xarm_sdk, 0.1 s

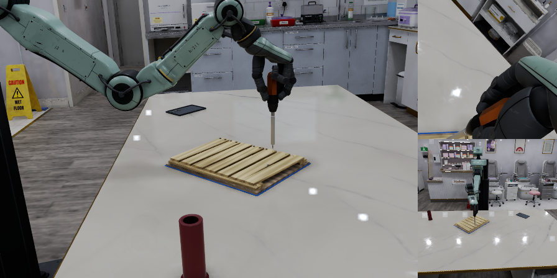R 778 141 191, 3 -3 -100, 87 49 1, 19, tips 20 36 148, 31 73 149, 8 76 150, -14 52 67. Base. Camera 870 -999 445, -23 92 -32, 97 22 -5
arm.set_servo_cartesian([778.0, 141.0, 191.1, 179.5, 2.0, 119.2])
arm.set_gripper_position(143)
arm.move_thumb(19.7, 36.1, 148.5)
arm.move_index(30.8, 73.0, 149.2)
arm.move_middle(8.4, 76.2, 149.6)
arm.move_ring(-14.2, 52.2, 67.5)
base.move(0.0, 0.0, 0.0)

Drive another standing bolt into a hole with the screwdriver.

arm.set_servo_cartesian([777.9, 140.1, 189.2, 179.5, 2.0, 119.2])
arm.set_gripper_position(34)
arm.move_thumb(23.7, 75.0, 131.5)
arm.move_index(27.8, 55.9, 142.4)
arm.move_middle(7.1, 55.3, 139.7)
